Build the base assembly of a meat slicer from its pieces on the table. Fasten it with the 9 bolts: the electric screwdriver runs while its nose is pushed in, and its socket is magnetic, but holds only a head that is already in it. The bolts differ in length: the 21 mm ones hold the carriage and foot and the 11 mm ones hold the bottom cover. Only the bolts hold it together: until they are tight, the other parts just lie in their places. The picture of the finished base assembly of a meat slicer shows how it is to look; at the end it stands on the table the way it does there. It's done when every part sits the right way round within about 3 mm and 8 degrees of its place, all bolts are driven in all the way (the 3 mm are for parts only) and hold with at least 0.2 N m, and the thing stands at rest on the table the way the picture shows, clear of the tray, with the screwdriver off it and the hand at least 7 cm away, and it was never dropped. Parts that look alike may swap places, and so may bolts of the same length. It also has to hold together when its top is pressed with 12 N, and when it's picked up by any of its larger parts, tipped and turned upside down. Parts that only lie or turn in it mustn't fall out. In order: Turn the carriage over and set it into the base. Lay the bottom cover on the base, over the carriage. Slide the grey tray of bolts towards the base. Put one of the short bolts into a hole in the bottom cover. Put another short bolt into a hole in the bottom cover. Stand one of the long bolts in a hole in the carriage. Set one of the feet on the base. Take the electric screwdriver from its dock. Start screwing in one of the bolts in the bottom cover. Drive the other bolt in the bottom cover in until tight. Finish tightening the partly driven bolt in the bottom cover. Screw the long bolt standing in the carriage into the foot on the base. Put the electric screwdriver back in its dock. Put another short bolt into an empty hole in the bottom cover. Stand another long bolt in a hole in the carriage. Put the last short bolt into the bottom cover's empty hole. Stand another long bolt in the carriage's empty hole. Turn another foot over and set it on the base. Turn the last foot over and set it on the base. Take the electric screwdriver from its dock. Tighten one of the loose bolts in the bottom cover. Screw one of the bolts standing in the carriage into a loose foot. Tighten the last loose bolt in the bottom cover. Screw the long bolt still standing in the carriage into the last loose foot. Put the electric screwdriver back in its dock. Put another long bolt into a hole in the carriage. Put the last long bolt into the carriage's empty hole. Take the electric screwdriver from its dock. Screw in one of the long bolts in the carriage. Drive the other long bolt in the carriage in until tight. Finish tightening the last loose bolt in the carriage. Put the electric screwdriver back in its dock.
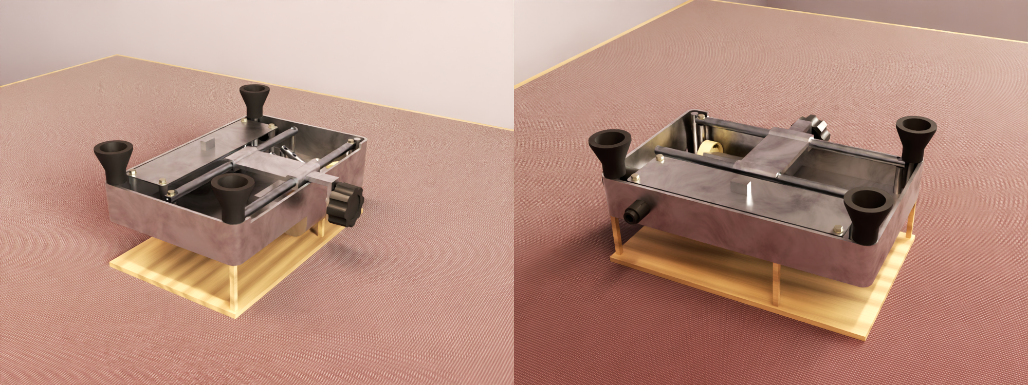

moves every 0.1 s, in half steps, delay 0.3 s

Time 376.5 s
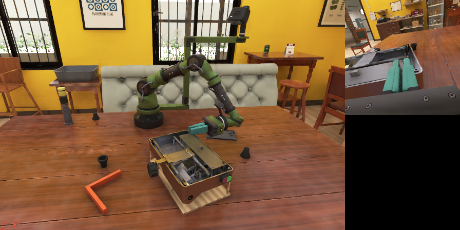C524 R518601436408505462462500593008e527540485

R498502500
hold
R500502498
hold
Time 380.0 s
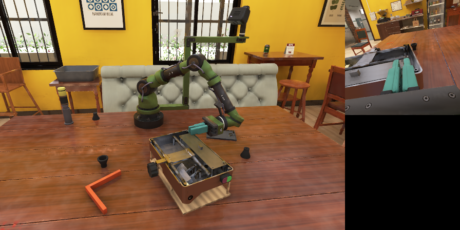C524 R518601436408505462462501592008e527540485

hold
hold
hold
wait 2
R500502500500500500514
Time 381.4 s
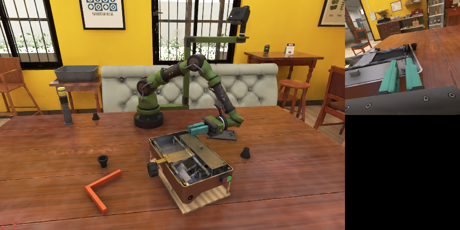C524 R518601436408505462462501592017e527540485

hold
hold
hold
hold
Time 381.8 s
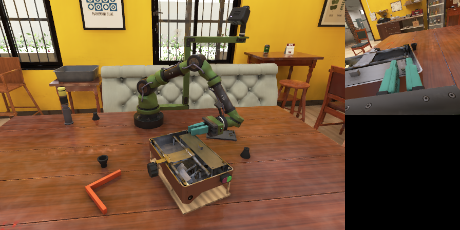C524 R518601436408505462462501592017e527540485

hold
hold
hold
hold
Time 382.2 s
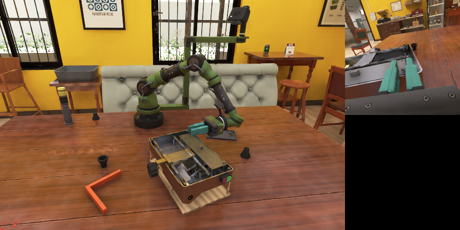C524 R518601436408505462462501592017e527540485

hold
hold
hold
hold
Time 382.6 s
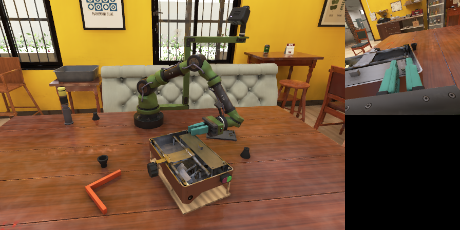C524 R518601436408505462462501592017e527540485

hold
hold
hold
hold
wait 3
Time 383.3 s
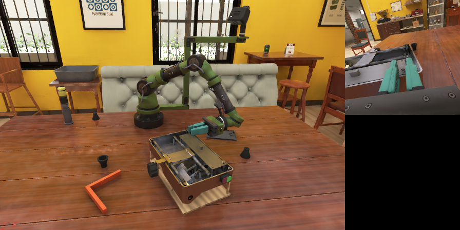C524 R518601436408505462462501592017e527540485

hold
hold
hold
hold
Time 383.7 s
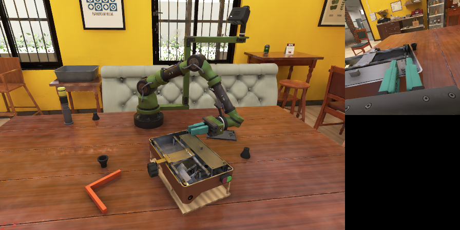C524 R518601436408505462462501592017e527540485

hold
hold
hold
hold
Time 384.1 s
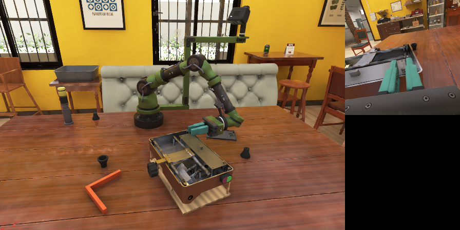C524 R518601436408505462462501592017e527540485

hold
hold
hold
hold
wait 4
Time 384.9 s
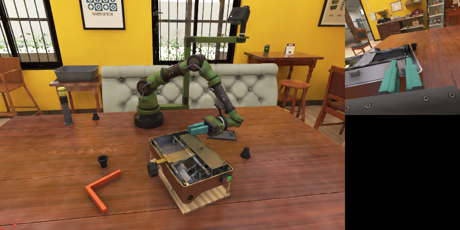C524 R518601436408505462462501592017e527540485

hold
hold
hold
hold
hold
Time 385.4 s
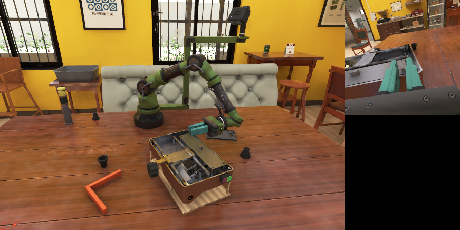C524 R518601436408505462462501592017e527540485

hold
hold
hold
hold
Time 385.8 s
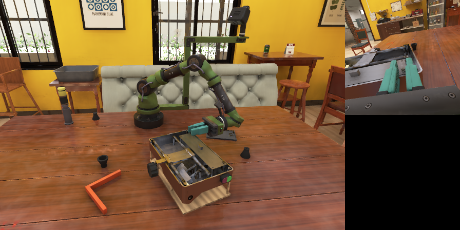C524 R518601436408505462462501592017e527540485

hold
hold
hold
hold
hold
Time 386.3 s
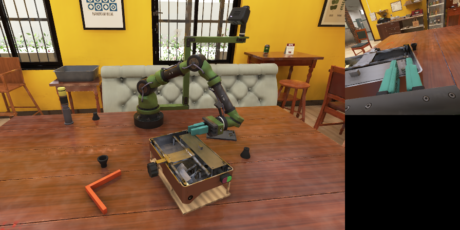C524 R518601436408505462462501592017e527540485

hold
hold
hold
hold
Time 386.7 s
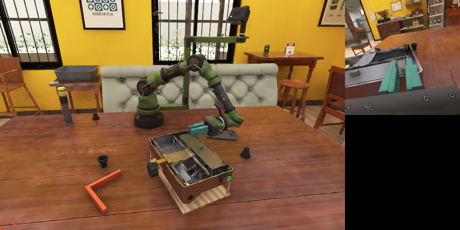C524 R518601436408505462462501592017e527540485

hold
hold
hold
hold
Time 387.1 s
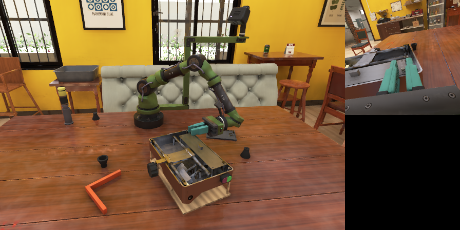C524 R518601436408505462462501592017e527540485

hold
hold
hold
hold
hold
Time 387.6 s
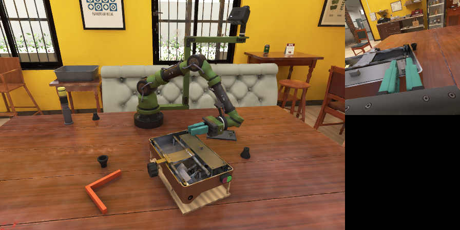C524 R518601436408505462462501592017e527540485

hold
hold
hold
hold
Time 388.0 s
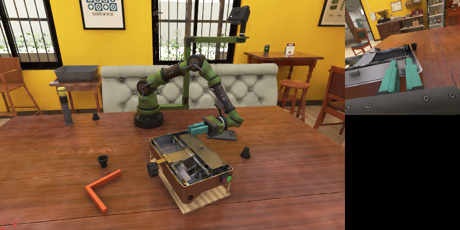C524 R518601436408505462462501592017e527540485

hold
hold
hold
hold
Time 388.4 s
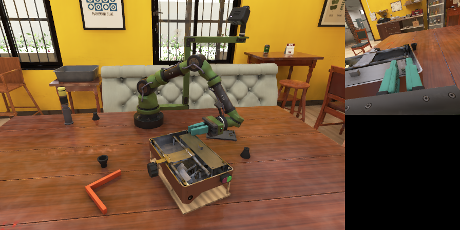C524 R518601436408505462462501592017e527540485

hold
hold
hold
hold
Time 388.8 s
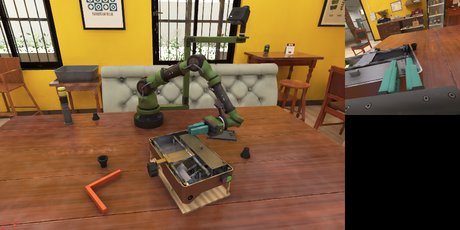C524 R518601436408505462462501592017e527540485

hold
hold
hold
hold
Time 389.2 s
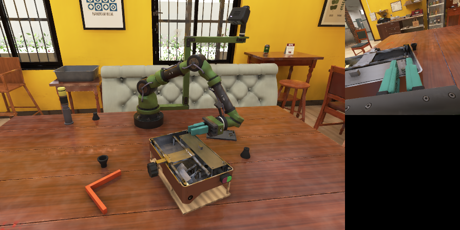C524 R518601436408505462462501592017e527540485

hold
hold
hold
hold
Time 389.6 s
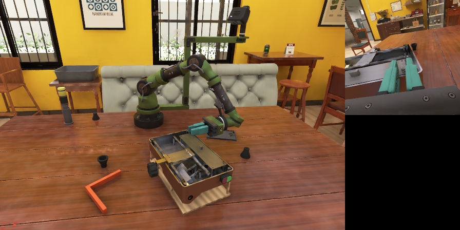C524 R518601436408505462462501592017e527540485

R500496502
R502490502
R509486506503500493500
R519486513506498487496
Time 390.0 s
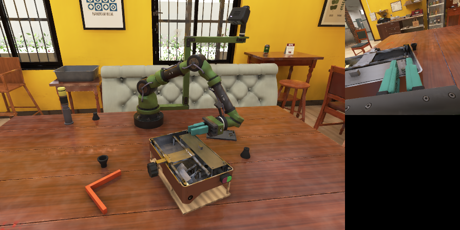C524 R518601436408505462462501592017e527540485

R533496524512496475500e479470498
R550506537516494464500
R565520551522494453506
R576532559526492446500
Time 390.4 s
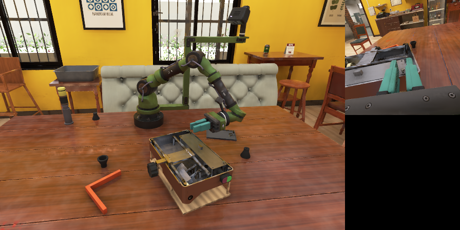C524 R522598439409513461461500592017e526537487

R585536561530490443500
R588536565531490441500
R588534567533492441500e466486470
R590534566534492443500
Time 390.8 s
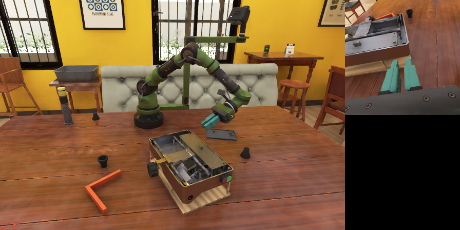C524 R537604450423551462455500589013e520530486

R590532566534492443500
R591528568536492442500
R583524563533492449500
R571520553529492458500
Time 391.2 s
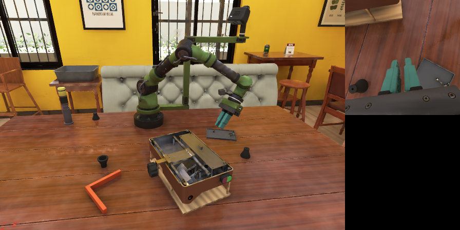C524 R557611464457587475449500586013e513527480

R550516539523494469500
R531512525514496479500e489514476
R516506511508498488500
hold
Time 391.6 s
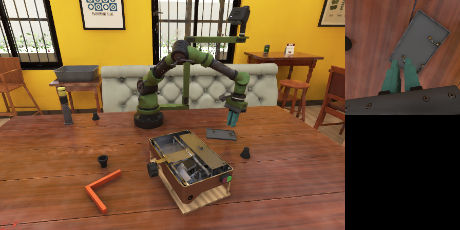C524 R574616477491599495444500583013e508527474

R500502500
hold
hold
hold
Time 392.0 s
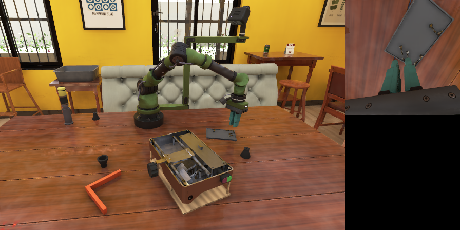C524 R577617480499600500443500582013e507529471

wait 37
R500502500
R495506497498500502500
R491514494497500505500
R486524489495498505500
R481528485493498507500
R479530486493498507500
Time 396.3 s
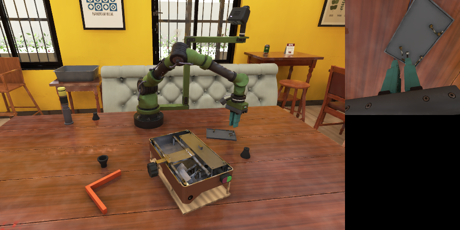C524 R577617479498600499443500582013e507529471

R481532487495498507500
R486528490497500507500
R491524494497500505500
R497518496
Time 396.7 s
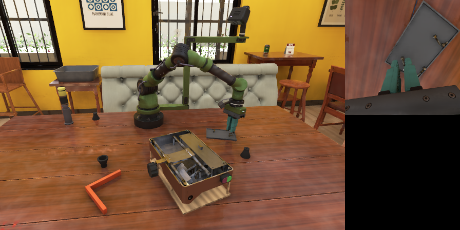C524 R573623476493600494442500581013e508531471

R500514498
R500510500
R500508500
hold
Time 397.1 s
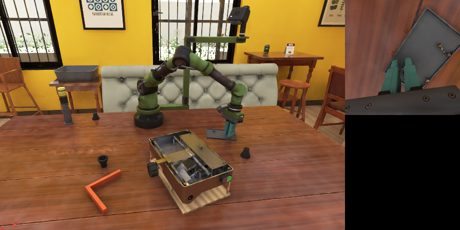C524 R571629475490599493442500581013e510533470

R500500500
R500500500500500500487
hold
hold
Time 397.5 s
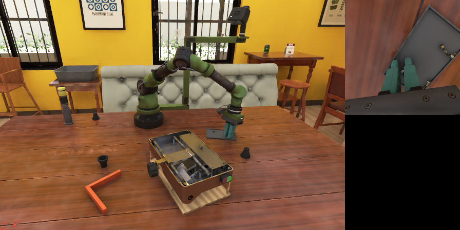C524 R571630475490599493442500581013e511534470

hold
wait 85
R500494500
R498488500
R491474494496498503500
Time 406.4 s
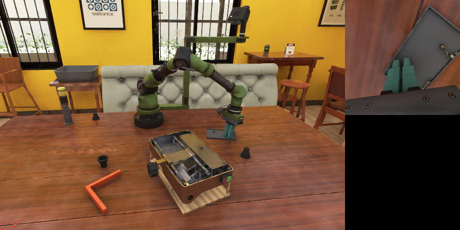C524 R571630475490599493442500581008e511534470

R476462482489496506500
R459452467482492514500
R440446454476488521500
R426446445468486524500e473456532
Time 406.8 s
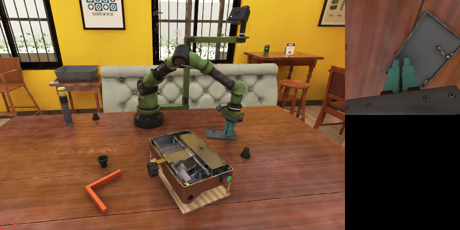C524 R569626474488599490441501580008e510531471

R419446438465486527500
R412448433463486530500
R410450434463486530500
R409452432463486530500
